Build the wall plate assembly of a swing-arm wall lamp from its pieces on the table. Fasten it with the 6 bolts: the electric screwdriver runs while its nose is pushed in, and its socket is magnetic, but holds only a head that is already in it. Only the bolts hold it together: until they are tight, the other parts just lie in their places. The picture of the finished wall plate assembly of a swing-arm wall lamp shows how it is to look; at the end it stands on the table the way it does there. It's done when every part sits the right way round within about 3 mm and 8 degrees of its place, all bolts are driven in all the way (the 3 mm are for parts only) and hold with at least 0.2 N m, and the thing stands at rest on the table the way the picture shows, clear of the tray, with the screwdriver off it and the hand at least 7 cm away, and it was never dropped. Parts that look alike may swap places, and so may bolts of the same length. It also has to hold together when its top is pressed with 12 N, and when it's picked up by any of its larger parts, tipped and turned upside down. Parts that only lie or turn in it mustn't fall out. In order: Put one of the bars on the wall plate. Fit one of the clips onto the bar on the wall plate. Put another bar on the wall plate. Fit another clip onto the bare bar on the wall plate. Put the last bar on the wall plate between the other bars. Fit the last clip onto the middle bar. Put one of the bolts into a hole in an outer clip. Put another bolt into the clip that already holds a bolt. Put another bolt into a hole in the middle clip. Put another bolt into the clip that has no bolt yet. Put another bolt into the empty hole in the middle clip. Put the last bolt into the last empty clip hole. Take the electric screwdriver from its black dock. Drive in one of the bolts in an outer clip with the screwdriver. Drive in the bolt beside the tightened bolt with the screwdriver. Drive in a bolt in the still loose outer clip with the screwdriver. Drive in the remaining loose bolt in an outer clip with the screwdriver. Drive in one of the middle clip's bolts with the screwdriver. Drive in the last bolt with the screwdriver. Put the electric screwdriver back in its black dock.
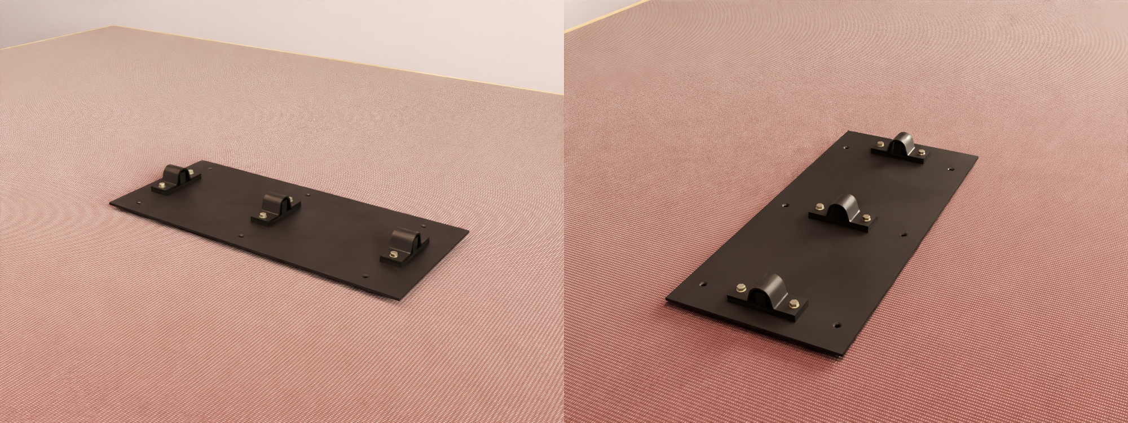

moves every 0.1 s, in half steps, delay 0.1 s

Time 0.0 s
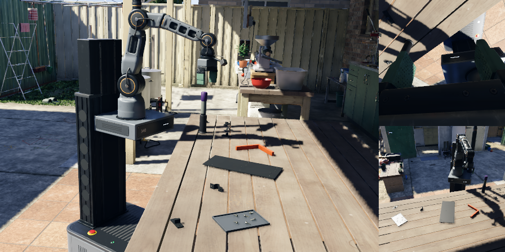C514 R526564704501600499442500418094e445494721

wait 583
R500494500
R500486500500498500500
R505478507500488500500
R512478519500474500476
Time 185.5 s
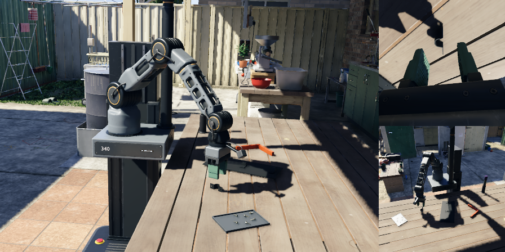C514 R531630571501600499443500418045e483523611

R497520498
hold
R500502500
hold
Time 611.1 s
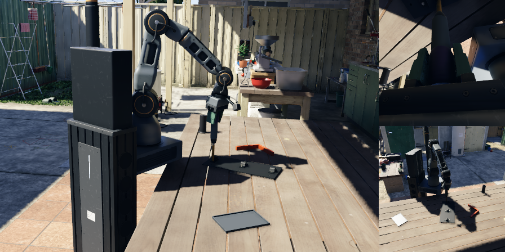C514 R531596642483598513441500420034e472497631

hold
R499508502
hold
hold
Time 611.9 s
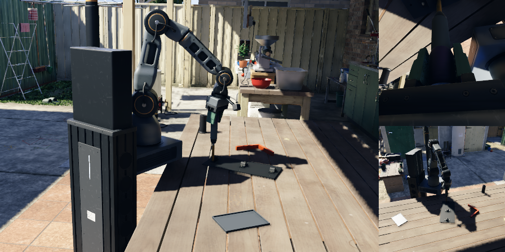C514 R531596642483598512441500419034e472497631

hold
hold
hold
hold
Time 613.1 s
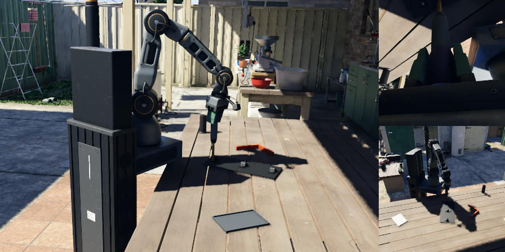C514 R531596642483598512441500420034e472497631

R517496498501500510500
R529500498502500517500
R534502497503500523500
R533502496504502521500
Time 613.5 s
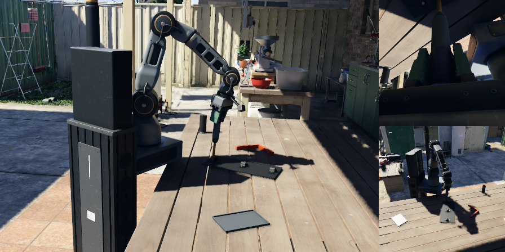C514 R535595642474596513441495419034e478498631

R531504495502502520500
R530504497502500520500
R530506497502500520500
R527506497502500517500
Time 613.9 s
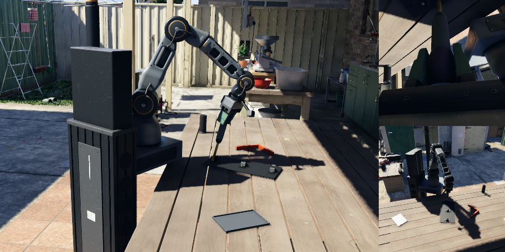C514 R542596641459590515442487420034e491502631

R525506496503500515500
R523504497501500514500
R520500498500500512500
R513498498500500507500
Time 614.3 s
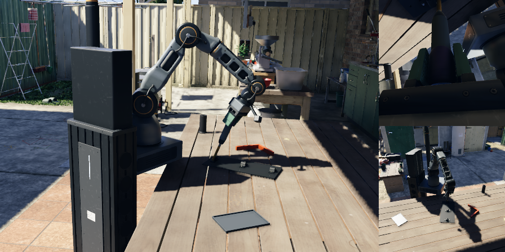C514 R547598640448584516444481420034e502508631

R506496497
hold
hold
hold
hold
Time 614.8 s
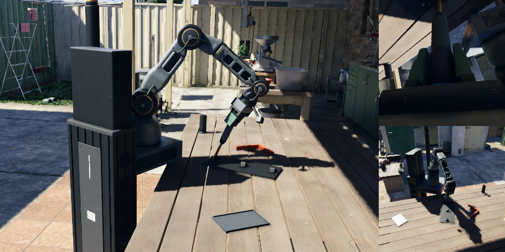C514 R548597640447583516444480419034e504509631

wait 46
R500492500
R502484501
R515464497499500490500
R535448492498500476500
R563454483495500460500
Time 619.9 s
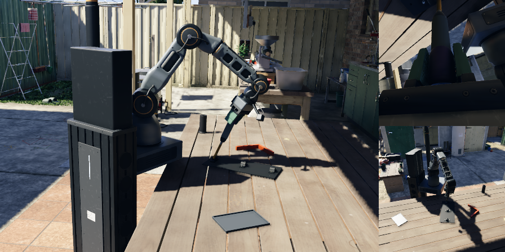C514 R550594640449585516444481419034e503508631

R585474478494500450500
R574496480495500458500
R544512488497500473500
R517514494499500486500
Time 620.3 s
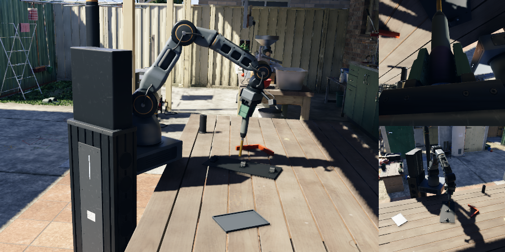C514 R564588636477596513440497420034e498506630

hold
hold
hold
hold
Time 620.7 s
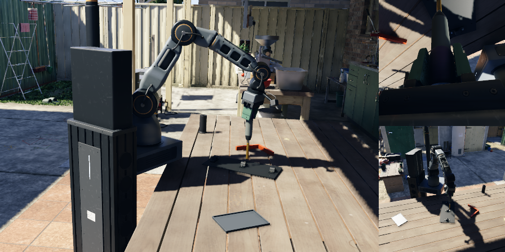C514 R567590635483598513440500420034e498506630

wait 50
R499500502
R491506504
R484512507500498500500
R486512504
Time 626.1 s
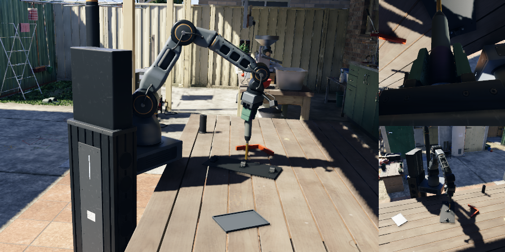C514 R565591636483598513440500420034e498506630

R495508501
hold
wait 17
R503500499
R504504498
